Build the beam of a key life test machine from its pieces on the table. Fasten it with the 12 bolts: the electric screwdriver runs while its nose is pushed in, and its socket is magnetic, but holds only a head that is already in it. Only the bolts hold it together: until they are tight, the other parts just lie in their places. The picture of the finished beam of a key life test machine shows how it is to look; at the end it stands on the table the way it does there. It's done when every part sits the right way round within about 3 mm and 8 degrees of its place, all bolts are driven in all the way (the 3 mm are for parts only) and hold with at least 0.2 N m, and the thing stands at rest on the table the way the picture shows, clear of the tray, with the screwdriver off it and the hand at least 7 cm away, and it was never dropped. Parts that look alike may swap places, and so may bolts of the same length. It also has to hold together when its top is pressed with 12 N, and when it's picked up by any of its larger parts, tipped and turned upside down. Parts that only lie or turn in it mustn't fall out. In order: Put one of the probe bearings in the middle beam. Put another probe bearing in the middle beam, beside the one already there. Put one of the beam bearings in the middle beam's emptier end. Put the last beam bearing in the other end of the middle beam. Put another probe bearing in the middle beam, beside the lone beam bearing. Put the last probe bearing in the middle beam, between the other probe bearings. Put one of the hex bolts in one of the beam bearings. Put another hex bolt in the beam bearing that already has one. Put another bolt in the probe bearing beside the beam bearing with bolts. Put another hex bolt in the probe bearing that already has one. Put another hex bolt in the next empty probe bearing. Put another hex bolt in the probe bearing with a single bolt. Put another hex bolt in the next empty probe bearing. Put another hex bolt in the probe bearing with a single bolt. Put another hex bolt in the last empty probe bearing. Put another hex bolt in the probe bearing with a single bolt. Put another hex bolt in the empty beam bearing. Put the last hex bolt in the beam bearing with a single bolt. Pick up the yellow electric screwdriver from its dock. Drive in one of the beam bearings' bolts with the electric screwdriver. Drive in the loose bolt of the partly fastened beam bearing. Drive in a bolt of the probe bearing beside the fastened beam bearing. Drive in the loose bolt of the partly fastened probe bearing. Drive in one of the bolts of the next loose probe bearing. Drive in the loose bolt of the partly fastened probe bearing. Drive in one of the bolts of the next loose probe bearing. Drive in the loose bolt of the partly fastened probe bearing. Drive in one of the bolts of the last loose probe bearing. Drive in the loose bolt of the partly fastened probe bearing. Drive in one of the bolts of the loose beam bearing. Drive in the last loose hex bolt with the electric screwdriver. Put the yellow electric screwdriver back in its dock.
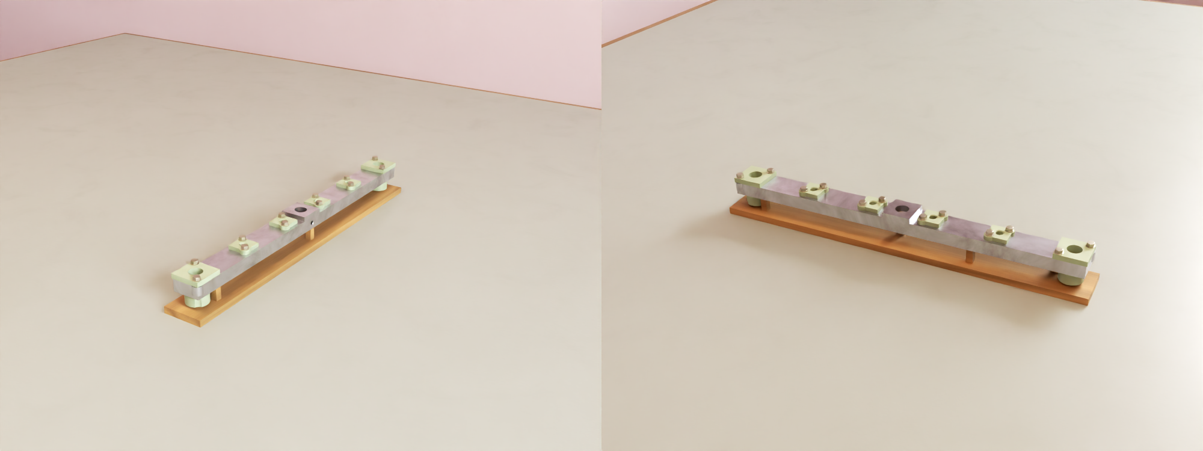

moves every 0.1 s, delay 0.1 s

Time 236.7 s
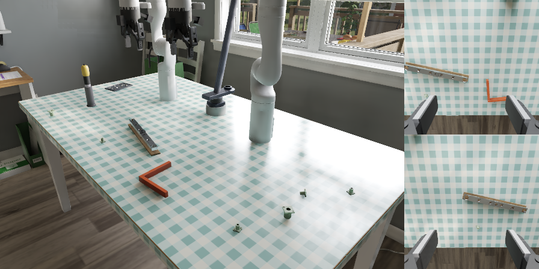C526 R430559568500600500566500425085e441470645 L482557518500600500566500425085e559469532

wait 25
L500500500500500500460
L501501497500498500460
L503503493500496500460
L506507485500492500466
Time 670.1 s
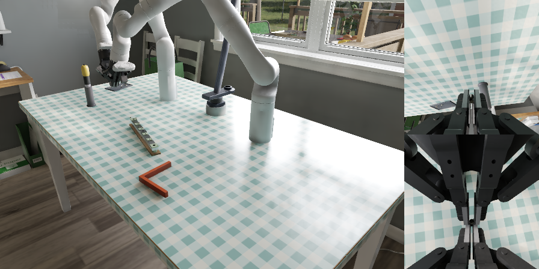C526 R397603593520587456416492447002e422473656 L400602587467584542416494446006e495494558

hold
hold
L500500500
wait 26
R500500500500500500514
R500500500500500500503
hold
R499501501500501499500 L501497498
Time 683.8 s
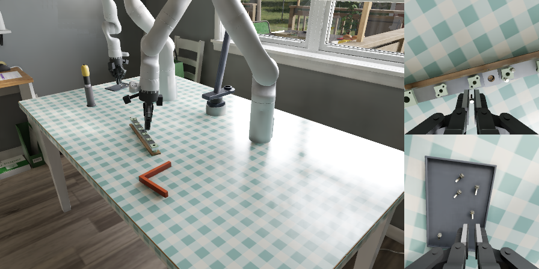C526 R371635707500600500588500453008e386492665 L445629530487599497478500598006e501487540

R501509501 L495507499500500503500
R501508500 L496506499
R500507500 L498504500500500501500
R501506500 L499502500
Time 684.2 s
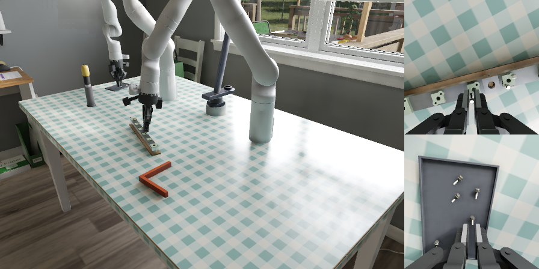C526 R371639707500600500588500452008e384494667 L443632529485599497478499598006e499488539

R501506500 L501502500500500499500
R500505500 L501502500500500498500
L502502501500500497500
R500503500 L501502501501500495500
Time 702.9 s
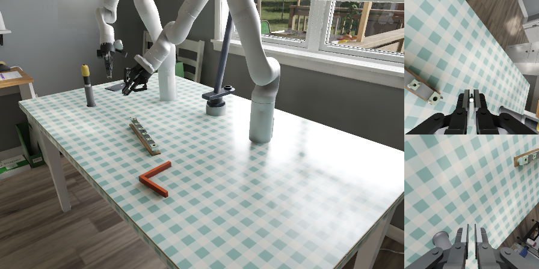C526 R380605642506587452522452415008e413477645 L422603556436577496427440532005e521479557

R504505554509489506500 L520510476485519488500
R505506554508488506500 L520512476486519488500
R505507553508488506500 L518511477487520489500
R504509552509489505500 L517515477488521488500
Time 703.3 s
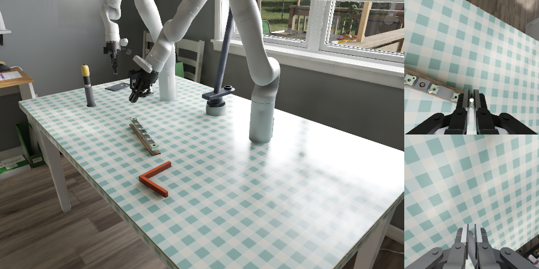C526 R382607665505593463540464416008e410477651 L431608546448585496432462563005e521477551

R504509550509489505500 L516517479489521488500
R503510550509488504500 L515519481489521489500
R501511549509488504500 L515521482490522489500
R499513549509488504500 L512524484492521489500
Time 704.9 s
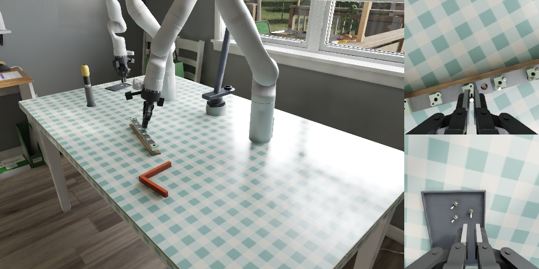C526 R377634715500600500581500441008e388491670 L442628532474596494478501598005e504484540

R500500500
hold
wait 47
R500501500 L499501500
R500505501 L498502499
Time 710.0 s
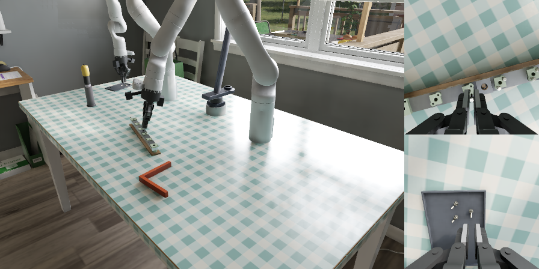C526 R377634715499600500581500441008e388491670 L442628532474596494478500598005e504484540

R500509501500501500500 L496504499500500499500
R500510501 L495505498
R500510500500501500500 L494506498501500499500
R501509501 L496505499
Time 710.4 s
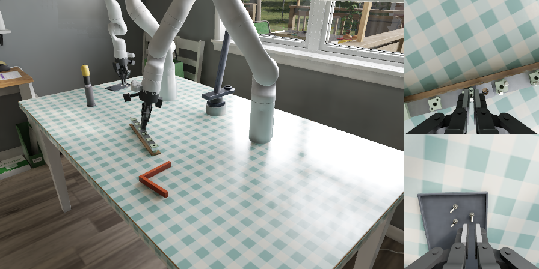C526 R377638715499600500580500440008e385493673 L440630531476597494478500598005e501486539

R501507500 L498504500
R500505500 L500503500
R500505500 L501502500500500499500
R500504501 L502502500500500498500
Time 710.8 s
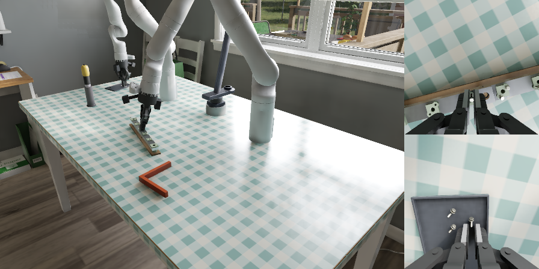C526 R377641715500600500580500440008e384494674 L439632531476597495478500598005e500487538

R500503500 L502502500501500496500
L500501500502500494500
L499501500502500491500
L498501500502500488500
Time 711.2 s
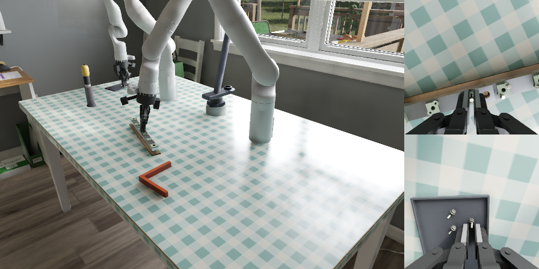C526 R377641715499600500580500440008e384494674 L439632531484599497478500598005e498489537

L497502499503500487500e481514489
L497501499503500489500
L497501499502500493500
hold
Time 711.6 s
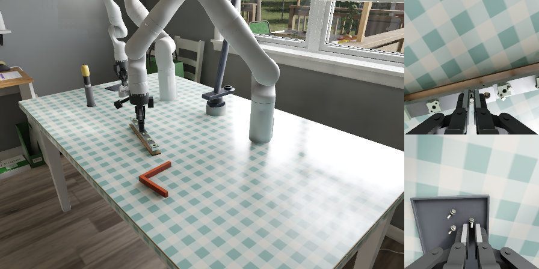C526 R377641715499600500580500440008e384494674 L438632531500600500478500598005e491494534

hold
L500500500500500500500
hold
hold
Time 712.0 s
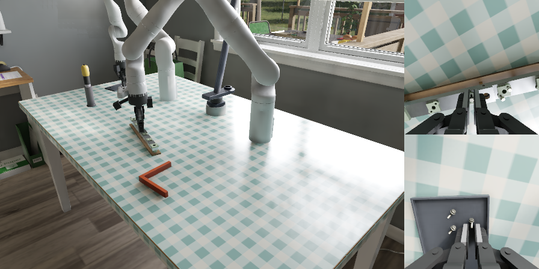C526 R377641715499600500580500440008e384494674 L438632531501600500478500598005e491494533

R500503500500500500495
L500501500
L500502500
L500503500
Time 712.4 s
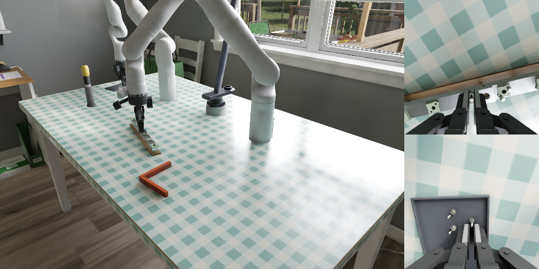C526 R377641715499600500580501440002e384494674 L438633531501600500478500598005e491494534

L500503500
hold
L500502500
hold
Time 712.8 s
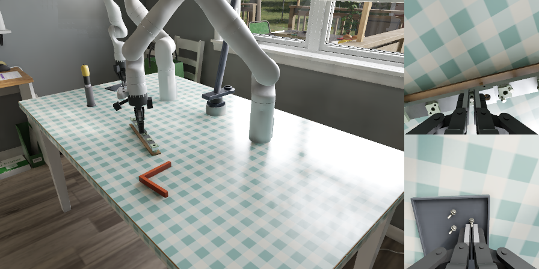C526 R377641715499600500580501440002e384494674 L438633530501600500478500598005e490495533

hold
hold
hold
hold
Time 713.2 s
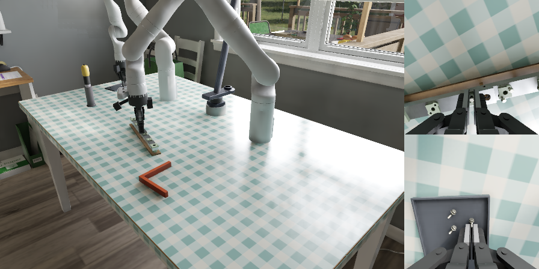C526 R377641715499600500580501440002e384494674 L438633530501600500478500598005e490495533

hold
hold
hold
hold
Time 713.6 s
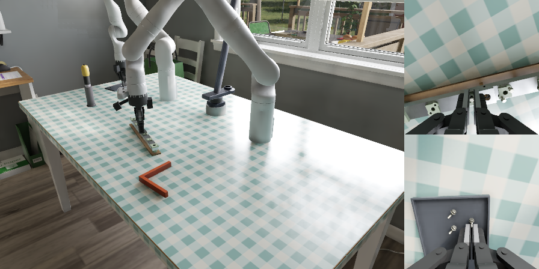C526 R377641715499600500580501440002e384494674 L438633530501600500478500598005e490495533

hold
hold
hold
hold
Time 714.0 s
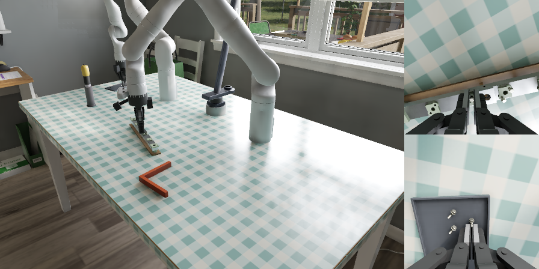C526 R377641715499600500580501440002e384494674 L438633530501600500478500598005e490495533

hold
hold
hold
hold
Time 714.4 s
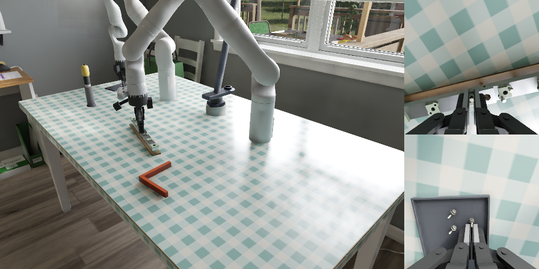C526 R377641715499600500580501440002e384494674 L438633530501600500478500598005e490495533

hold
hold
hold
hold
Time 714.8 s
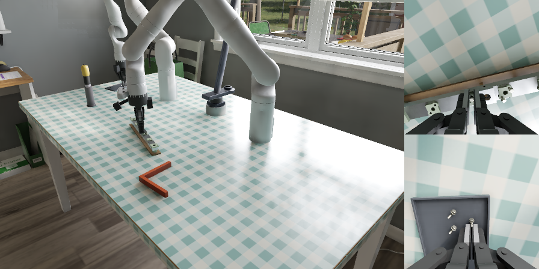C526 R377641715499600500580501440002e384494674 L438633530501600500478500598005e490495533

hold
hold
hold
hold
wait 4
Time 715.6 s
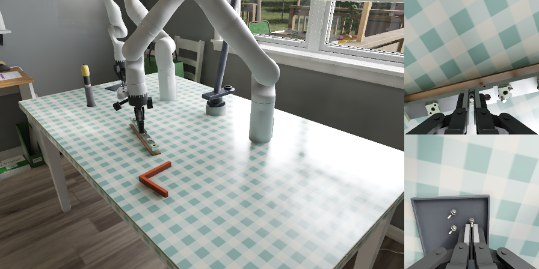C526 R377641715499600500580501440002e384494674 L438633530501600500478500598005e490495533

hold
hold
hold
L500502500500500500514
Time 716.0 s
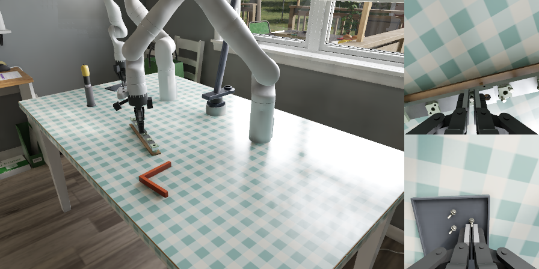C526 R377641715499600500580501440002e384494674 L438633530501600500478500598005e490495533

L500502500500500500509
hold
hold
hold
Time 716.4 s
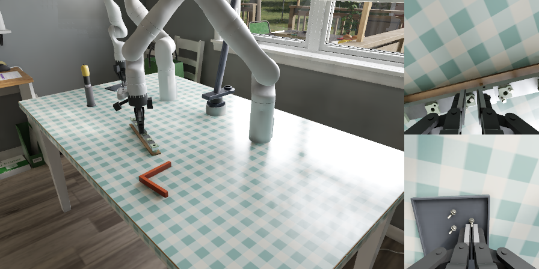C526 R377641715499600500580501440002e384494674 L439634531501600500478500598015e490495533

R501500500 L499496500
R501496499499500500500 L500493500
R501488496498502499500 L499488501500498502500
R500479493497504499500 L499485501500495503500
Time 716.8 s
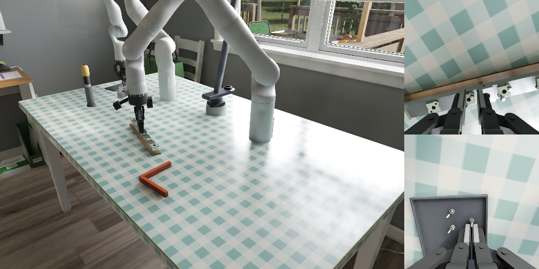C526 R377639715500600499579499439002e385493673 L438631531500600500477500597015e492493534

R500473485496506499500 L498480503501491505500
R501470478494508498500 L497477506501487506500
R500469468492510497500 L495476509501484509500
R500472461491512497500 L494477512502481510500
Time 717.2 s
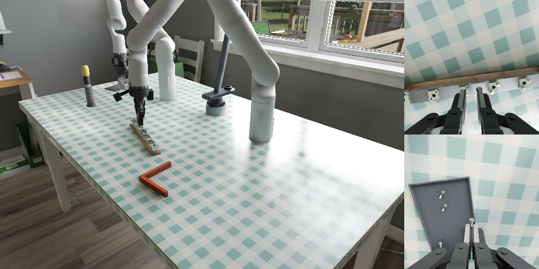C526 R377627705501600490571493430002e392487665 L437622533490600501461496592015e500487536

R500477454491512496500 L492480513503479511500
R501482451491512496500 L490481516504479511500
R501486449491512496500 L490482518505479511500
R502488449491512496500 L489483519505480512500
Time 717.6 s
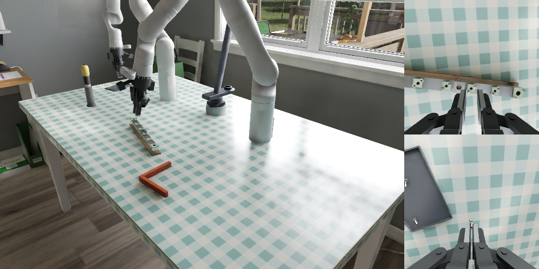C526 R378618686503598478557481420002e399483656 L433614539474597501436482575015e510481542

R502489448491512495500 L489485520506480512500
R502489448491512495500 L489486519507480512500
R504491447491511494500 L488486519508481512500
R503492448491511494500 L488487520509481512500
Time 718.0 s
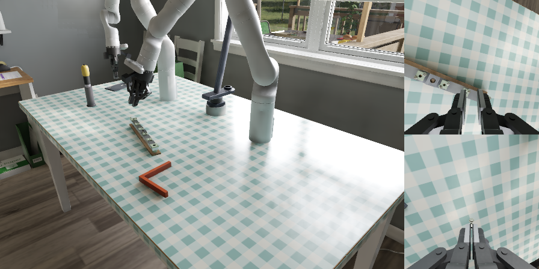C526 R379614664505594466541467415002e404480649 L428608548457590501422463551015e517479548

R503494449491511494500 L486489519510481512500
R502494449491511494500 L486490519510482511500
R501493448491511493500 L485491519511482511500
R501492447492511493500 L484490521512483512500
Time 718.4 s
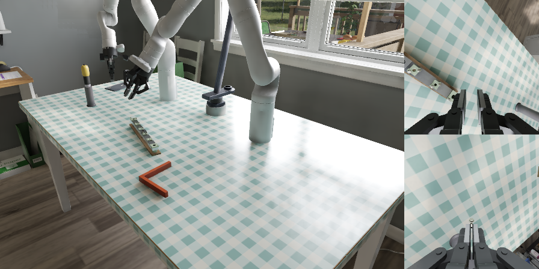C526 R380611642507588454522453414002e407479643 L421603556443582500420444521015e520479555

R501492447492511493500 L484492521512484512500
R502493447492511493500 L483492521513484512500
R502494447491510492500 L483493520514484512500
R502495447491510492500 L482494519515485512500
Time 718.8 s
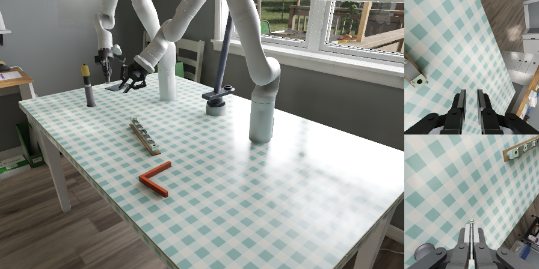C526 R380608619509582443503443418002e410479637 L414599565429571500429430490015e519481561

R501494447492510492500 L481495518516486512500
R501493448492510491500 L481496517516487513500
R501492449492509491500 L480499516517488513500
R501492451492509492500 L478501515517489512500
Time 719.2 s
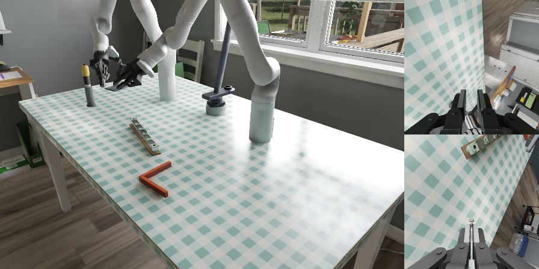C526 R381606597511574433484435426002e410481631 L406598573418557500448425460015e510485560

R501492457493507493500 L476502511516490511500
R502494465494506494500 L477504510514492510500
R501496475495505495500 L480505506511494508500
R500497484497503497500 L484506504508496506500
